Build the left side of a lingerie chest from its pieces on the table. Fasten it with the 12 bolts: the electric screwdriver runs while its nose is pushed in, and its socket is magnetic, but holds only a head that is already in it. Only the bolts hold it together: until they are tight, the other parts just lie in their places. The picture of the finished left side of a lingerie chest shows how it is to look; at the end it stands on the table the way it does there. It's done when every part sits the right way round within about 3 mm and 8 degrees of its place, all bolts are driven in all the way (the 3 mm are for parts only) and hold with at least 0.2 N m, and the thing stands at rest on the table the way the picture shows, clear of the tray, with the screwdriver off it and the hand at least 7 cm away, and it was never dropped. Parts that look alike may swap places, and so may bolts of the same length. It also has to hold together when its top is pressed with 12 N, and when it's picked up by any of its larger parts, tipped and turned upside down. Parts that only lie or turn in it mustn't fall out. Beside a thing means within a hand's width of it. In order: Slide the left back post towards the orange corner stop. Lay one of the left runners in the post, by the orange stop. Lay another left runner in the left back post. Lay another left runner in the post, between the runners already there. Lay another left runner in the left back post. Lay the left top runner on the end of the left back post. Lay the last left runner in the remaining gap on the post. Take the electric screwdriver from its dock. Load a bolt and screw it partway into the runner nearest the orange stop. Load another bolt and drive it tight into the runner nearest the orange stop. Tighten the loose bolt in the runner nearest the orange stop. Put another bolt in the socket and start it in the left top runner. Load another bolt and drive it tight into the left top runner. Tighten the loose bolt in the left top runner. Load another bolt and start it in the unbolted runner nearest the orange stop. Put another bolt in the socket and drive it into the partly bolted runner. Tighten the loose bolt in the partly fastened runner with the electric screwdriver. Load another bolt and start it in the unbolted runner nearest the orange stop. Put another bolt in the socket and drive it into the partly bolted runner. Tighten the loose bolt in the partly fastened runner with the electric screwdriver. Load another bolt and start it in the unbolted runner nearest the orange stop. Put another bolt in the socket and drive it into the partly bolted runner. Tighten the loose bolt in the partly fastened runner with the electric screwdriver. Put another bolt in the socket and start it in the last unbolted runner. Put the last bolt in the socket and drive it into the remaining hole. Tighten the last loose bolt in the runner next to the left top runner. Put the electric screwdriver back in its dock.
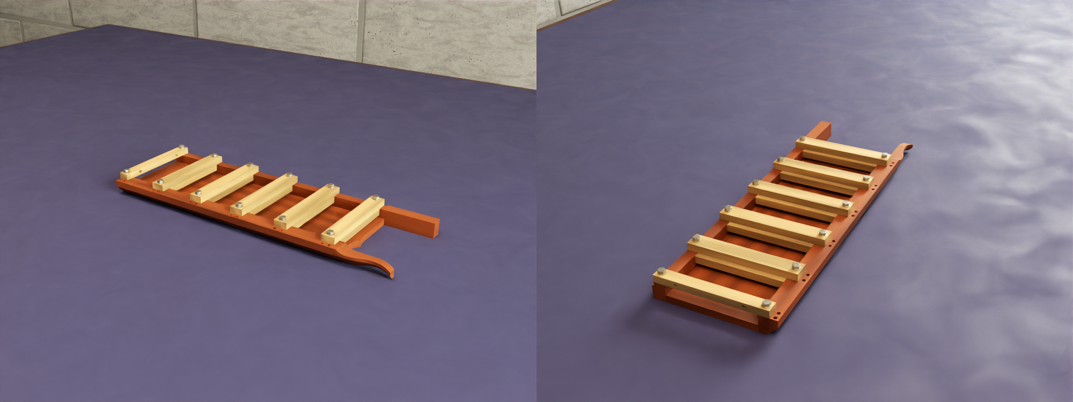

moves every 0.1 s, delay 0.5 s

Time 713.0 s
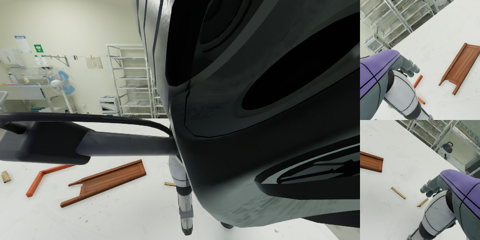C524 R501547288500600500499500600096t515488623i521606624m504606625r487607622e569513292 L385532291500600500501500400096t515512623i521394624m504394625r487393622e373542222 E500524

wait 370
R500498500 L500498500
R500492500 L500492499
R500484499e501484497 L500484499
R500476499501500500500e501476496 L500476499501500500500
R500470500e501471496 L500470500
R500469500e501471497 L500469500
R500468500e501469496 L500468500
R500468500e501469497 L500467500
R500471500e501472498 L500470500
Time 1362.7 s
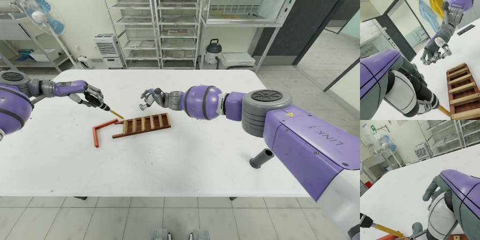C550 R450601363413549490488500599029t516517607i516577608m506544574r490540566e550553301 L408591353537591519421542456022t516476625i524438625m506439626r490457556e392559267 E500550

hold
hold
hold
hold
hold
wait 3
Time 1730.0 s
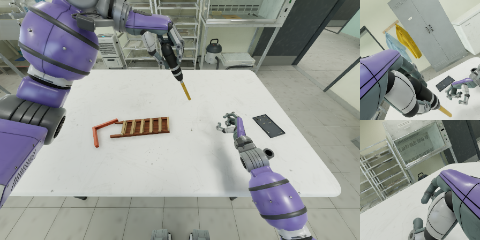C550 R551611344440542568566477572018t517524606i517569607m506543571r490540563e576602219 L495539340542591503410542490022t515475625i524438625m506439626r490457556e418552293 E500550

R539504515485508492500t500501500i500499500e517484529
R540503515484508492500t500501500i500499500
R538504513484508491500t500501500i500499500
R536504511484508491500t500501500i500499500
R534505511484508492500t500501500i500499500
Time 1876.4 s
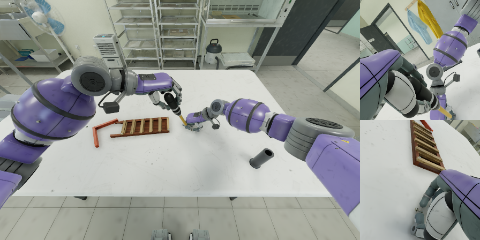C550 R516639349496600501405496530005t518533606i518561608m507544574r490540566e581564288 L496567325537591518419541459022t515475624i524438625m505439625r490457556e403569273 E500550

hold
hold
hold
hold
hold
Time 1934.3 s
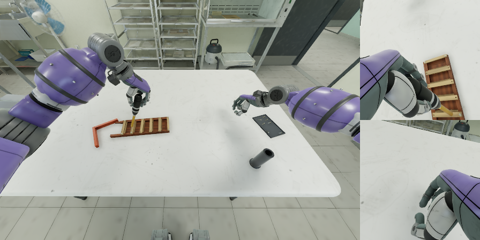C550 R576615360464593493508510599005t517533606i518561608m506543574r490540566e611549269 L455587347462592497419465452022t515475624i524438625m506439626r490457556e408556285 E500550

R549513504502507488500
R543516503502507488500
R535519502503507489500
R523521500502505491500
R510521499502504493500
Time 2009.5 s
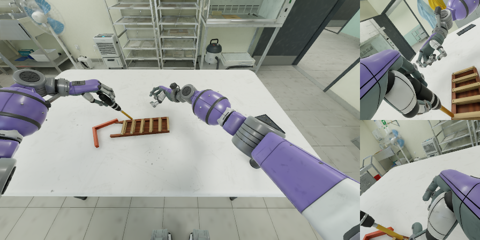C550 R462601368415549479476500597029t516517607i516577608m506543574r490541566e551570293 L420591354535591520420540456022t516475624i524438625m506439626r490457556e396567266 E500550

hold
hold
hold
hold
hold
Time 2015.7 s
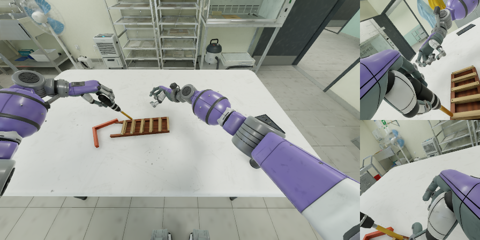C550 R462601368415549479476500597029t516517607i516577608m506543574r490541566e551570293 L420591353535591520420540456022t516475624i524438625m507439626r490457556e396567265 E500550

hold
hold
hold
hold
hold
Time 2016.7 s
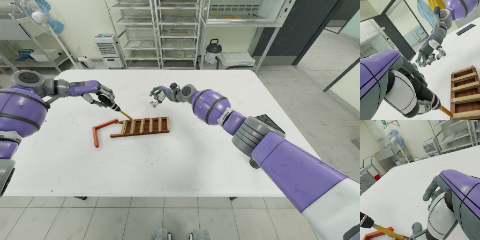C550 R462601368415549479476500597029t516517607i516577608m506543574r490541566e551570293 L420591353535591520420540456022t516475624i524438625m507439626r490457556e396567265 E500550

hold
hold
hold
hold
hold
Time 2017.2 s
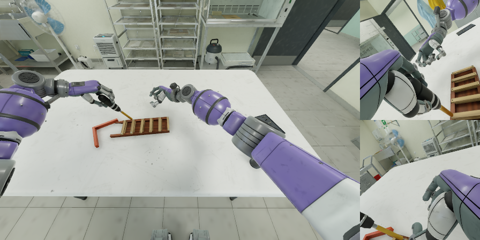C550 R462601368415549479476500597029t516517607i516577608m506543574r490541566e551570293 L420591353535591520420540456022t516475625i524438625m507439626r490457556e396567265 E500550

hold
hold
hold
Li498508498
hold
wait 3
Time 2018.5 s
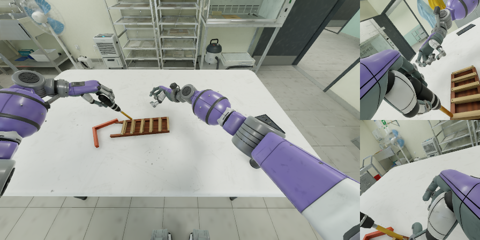C550 R462601368415549479476500597029t516517607i516577608m506543574r490541566e551570293 L420591353535591520420540456022t516475625i524438625m507439626r490457556e396567265 E500550

L519496511494500511500e509487519
L519497511494500512500
L520498511494500512500
L515499508496500508500
hold
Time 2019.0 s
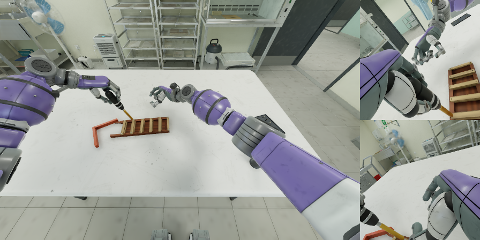C550 R462601368415549479476500597029t516517607i516577608m506543574r490541566e551570293 L427590358519598510415522453022t516475624i524438625m507439626r490457556e399563273 E500550

hold
L499499499500500500500
hold
hold
hold
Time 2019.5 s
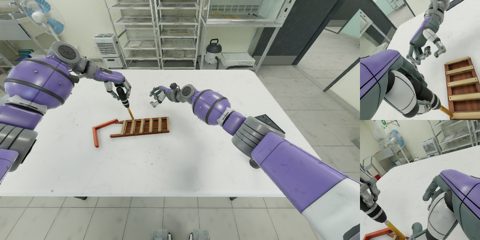C550 R462601368415549479476500597029t516517607i516577608m506543574r490541566e551570293 L434589362504600502413504452022t516475624i524438625m507439626r490457556e404558281 E500550

hold
hold
hold
hold
Lt501478493
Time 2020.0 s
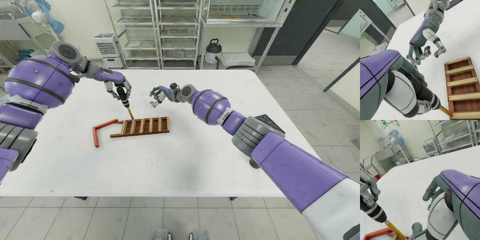C550 R462601368415549479476500597029t516517607i516577608m506543574r490541566e551570293 L434589362504600502413504452022t516475624i524438625m507439626r490457556e404558281 E500550

hold
hold
Lt501478494
hold
hold
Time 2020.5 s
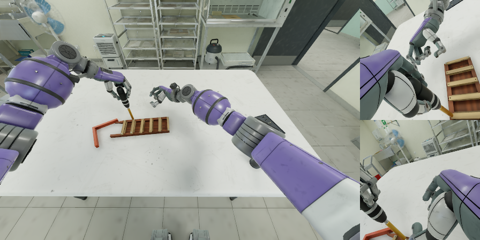C550 R462601368415549479476500597029t516517607i516577608m506543574r490541566e551570293 L434589362504600502413504452022t516475624i524438625m507439626r490457556e404558281 E500550

hold
hold
hold
hold
hold
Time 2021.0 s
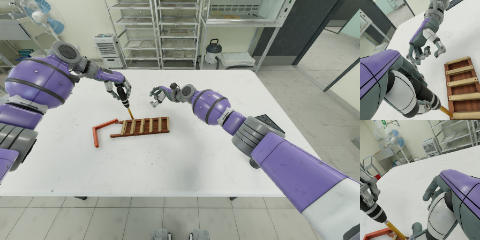C550 R462601368415549479476500597029t516517607i516577608m506543574r490541566e551570293 L434589362504600502413504452022t516475624i524438625m507439626r490457556e404558281 E500550

hold
hold
hold
hold
hold
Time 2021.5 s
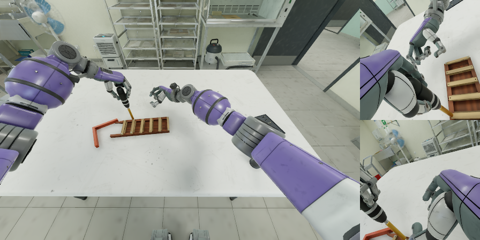C550 R462601368415549479476500597029t516517607i516577608m506543574r490541566e551570293 L434589362504600502413504452022t516475625i524438625m507439626r490457556e404558281 E500550

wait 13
L500500500
L500501499
hold
hold
L500501500
L500503500
hold
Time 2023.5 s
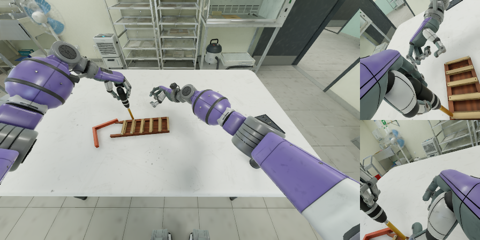C550 R462601368415549479476500597029t516517607i516577608m506543574r490541566e551570293 L434590361504600502413504452022t516475625i524438625m507439626r490457556e404558281 E500550

hold
L500502500
hold
hold
hold
hold
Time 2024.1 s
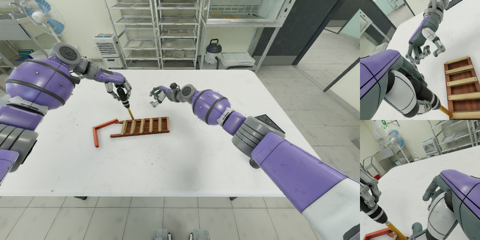C550 R462601368415549479476500597029t516517607i516577608m506543574r490541566e551570293 L434590361504600502413504452022t516475624i524438625m507439626r490457556e404559281 E500550

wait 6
Lt502478493
hold
hold
L500502500t501478494
hold
hold
Lm499512495
hold
hold
hold
Lt500478494
hold
hold
hold
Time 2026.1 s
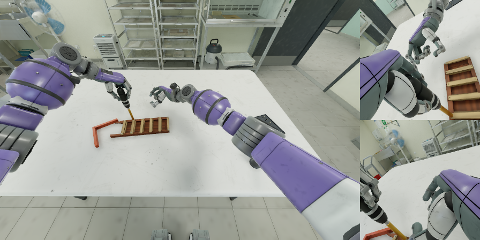C550 R462601368415549479476500597029t516517607i516577608m506543574r490541566e551570293 L434590361504600502413504452022t516475624i524438625m506439625r490457556e404559281 E500550

hold
hold
hold
hold
hold
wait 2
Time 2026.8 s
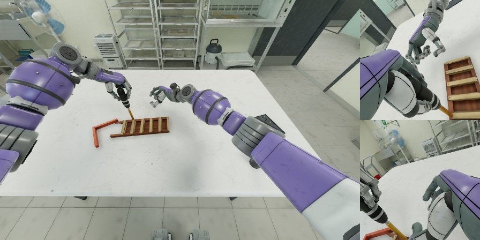C550 R462601368415549479476500597029t516517607i516577608m506543574r490541566e551570293 L434590361504600502413504452022t516475624i524438625m506439626r490457556e404559281 E500550

hold
L500501500
L499499500
L500498500
hold
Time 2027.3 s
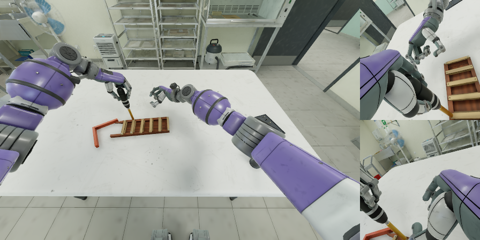C550 R462601368415549479476500597029t516517607i516577608m506543574r490541566e551570293 L434590361504600502413504452022t516475624i524438625m506439626r490457556e404559281 E500550

hold
Li499509497
L500501500
L500503499
Li498508497
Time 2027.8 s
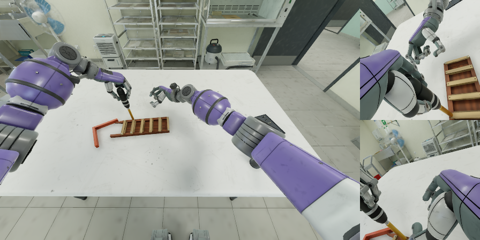C550 R462601368415549479476500597029t516517607i516577608m506543574r490541566e551570293 L434590361504600502413504452022t516475624i524437625m506439626r490457556e404558281 E500550

hold
hold
hold
hold
hold
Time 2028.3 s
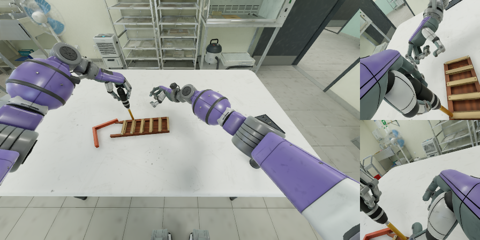C550 R462601368415549479476500597029t516517607i516577608m506543574r490541566e551570293 L434590361504600502413504452022t515475624i525438625m506439626r490457556e404559280 E500550

hold
hold
L500502500
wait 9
Lt502478494
hold
hold
hold
hold
hold
hold
hold
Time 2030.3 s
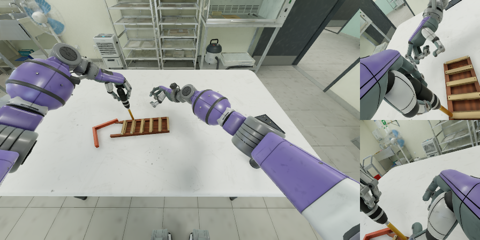C550 R462601368415549479476500597029t516517607i516577608m506543574r490541566e551570293 L434590361504600502413504452022t516475624i524438625m506439626r490457556e404559280 E500550

hold
hold
Lt501478494
hold
L500503500
L500505500
hold
L500505500
L500505500
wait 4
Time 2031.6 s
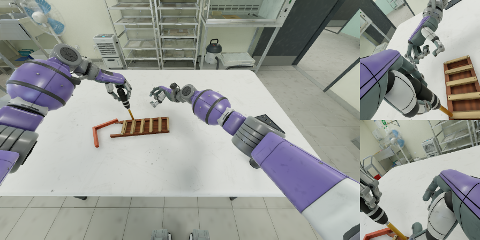C550 R462601368415549479476500597029t516517607i516577608m506543574r490541566e551570293 L434591361504600502413504452022t516475624i524438625m506439626r490457556e404559280 E500550

L500503500
L500501500
L500500500
L500500500
hold
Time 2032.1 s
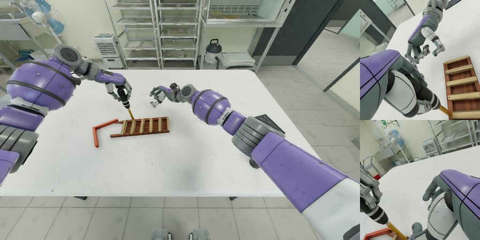C550 R462601368415549479476500597029t516517607i516577608m506543574r490541566e551570293 L434591361504600502413504452022t516475624i524438625m506439626r490457556e404559280 E500550

hold
hold
hold
hold
hold
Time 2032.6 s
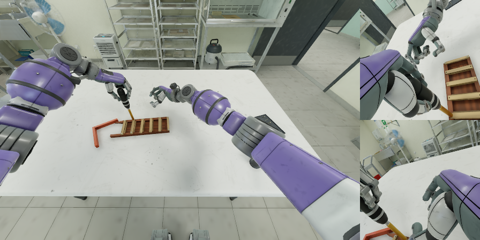C550 R462601368415549479476500597029t516517607i516577608m506543574r490541566e551570293 L434590361504600502413504452022t516475624i524438625m506439626r490457556e404559280 E500550

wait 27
Li499508498
R499500500
R492500498
R483501495
R471501492
R463501492
R461500492e472492503
R462500491e474489503
R468500492500500500500e477489503
R472501493t500502500i500498500
R479500496t500503499i500498499e482493501
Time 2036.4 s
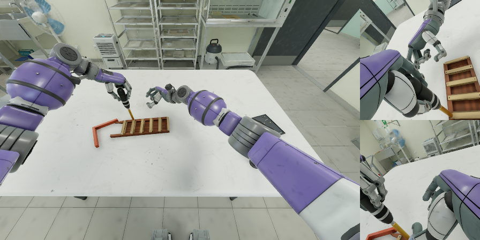C550 R453601366415549479476500597029t516517607i516577608m506543574r490541566e544569293 L434590361504600502413504452022t516475624i525438625m506439626r490457556e404559280 E500550

R482500496t501509498i501492498m500500498r500500499
R490500498t501516496i502486495m500500497r500500497
Rt502518495i503483494m500500497
R500501501t500495501i499504502m500500502r500500502
Ri499502502
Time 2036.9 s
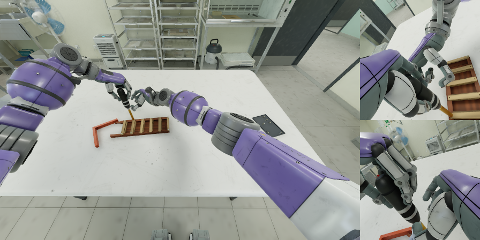C550 R436602362415548479476500597028t516517607i516577608m506543574r490541566e532565294 L434591361504600502413504452022t516475624i525438625m506439626r490457556e404559280 E500550

Rt500502499i501494499m500500501r500500501 Lm499513494
Rt501514496i503483494m500500497r500500497
Rt502520493i504480491
Rm500500497r500500497 L500499500
Rt502520492i503481490m500500497r500500497 Lm499512495
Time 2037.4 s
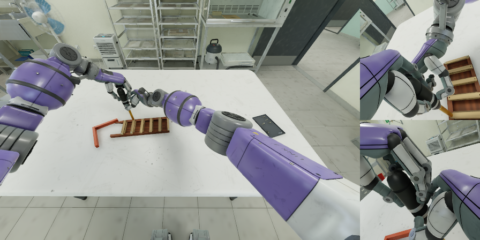C550 R432601361415548479476500597016t517525605i517568606m506543573r490540565e529564294 L434590361504600502413504452022t515475624i525438625m506439626r490457556e404559280 E500550

Rt501520492i502481490m500500497
Ri502480489m500500497r500501497
Rm500500497r500501497
Rt502520490m500500497 Lm500511495
Rm500500497r500501497 Lt503478494
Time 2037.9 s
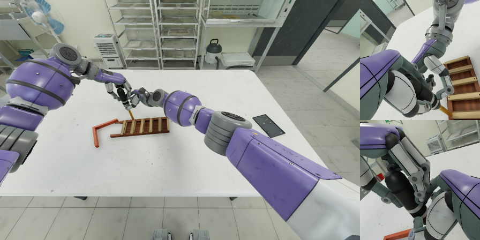C550 R433602361415548479476500597014t518525606i520566607m506543570r490541562e529564294 L434590361503600502413504452022t516475625i525438625m506439625r490457556e404559280 E500550

L500500501
Rm500501498
Rr500501499
Li498508497
Rm500501499
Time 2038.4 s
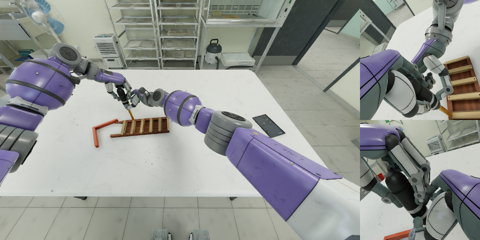C550 R433601361415548479476500597014t517525607i517565607m506543566r490542558e529564294 L434590361504600502412504452022t514475625i525438625m505439626r490457556e404559280 E500550

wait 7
Rt501520490
hold
hold
hold
hold
hold
hold
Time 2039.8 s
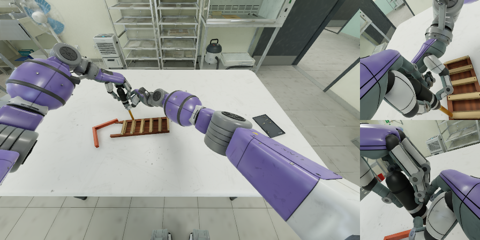C550 R433601361415548479476500597015t517526607i517566607m506545563r490543556e529564294 L434590361504600502412504452022t515475625i524438625m505439626r490457556e404559280 E500550

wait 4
Lt503478493
hold
hold
hold
R499504499 L500502500
R499508499 L500504500i498509497
R499510499 L500505500t503478494
R499510499 L500505500
R499509499e496500499
R499509499 Lt504477494
Ri504481490 Lm501511495
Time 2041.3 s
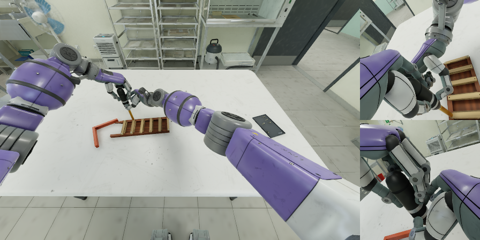C550 R433602361415548479476500597015t517526607i517566607m506545563r490543556e529565293 L434591361504600502412504452022t515475624i524438625m505439625r490457556e404559280 E500550

L500504501
R500509499
Lt505477493
hold
R500509499 L500504500t505477494i498508498
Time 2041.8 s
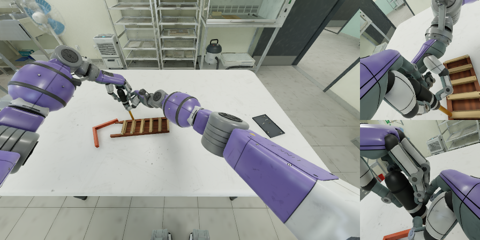C550 R432603361415548479476499597015t518526607i517565607m506545563r490543556e527564294 L434592362504600502413504452022t514476624i524439625m505439625r490457556e404560281 E500550

hold
L501504500t506477494
Rt499520489
R500508500
R500508500
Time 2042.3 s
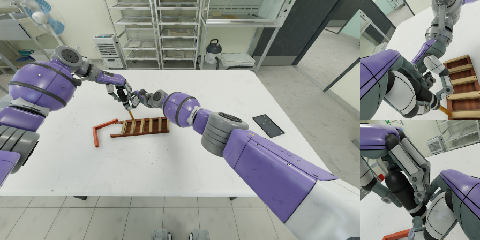C550 R432603361415548479476499597015t518526607i518565607m506545563r490543556e527564294 L434592362504600502412504452022t514476624i524439625m506439625r490457556e404560281 E500550

R500509500 L500504500i499508497
Re499500500 L500504500
L500505500
R500509500t501520490
hold
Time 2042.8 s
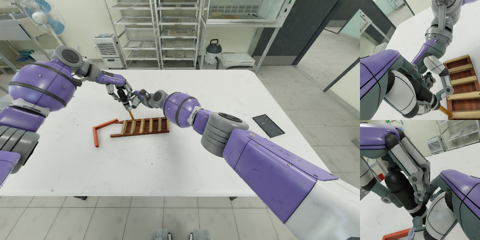C550 R432603361415548479476500597015t518526607i518566607m506545563r490543556e527564293 L434592362504600502413504452022t515476624i523439625m506439625r490457556e404560281 E500550

hold
R500509499
hold
L501504500
hold
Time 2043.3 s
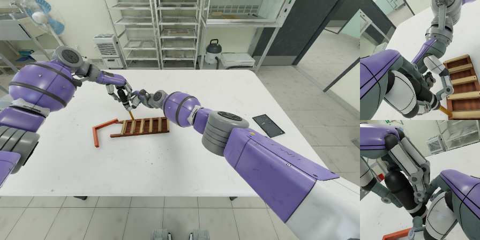C550 R432603361415548479476500597015t519526607i518565607m506545563r490543556e527564294 L434592362504600503413504452022t515476624i524439625m506439625r490457556e404560281 E500550

Lt506476493
hold
R499508500
hold
hold
